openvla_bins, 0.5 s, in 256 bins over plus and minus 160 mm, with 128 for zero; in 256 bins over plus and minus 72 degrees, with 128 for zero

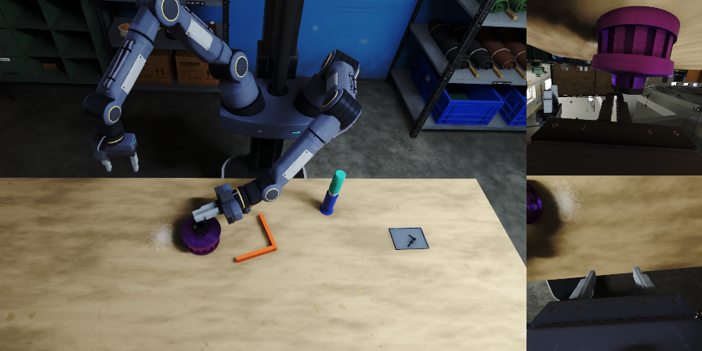R -426 -27 1060, -9 63 77, -99 -1 -10, 68. L -191 117 1023, -91 36 -18, 40 74 -55, 8. Base. Camera 987, 8 -63 -77

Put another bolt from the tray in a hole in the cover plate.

128 128 128 128 128 128 158 128 128 128 128 128 128 52 128 128 128
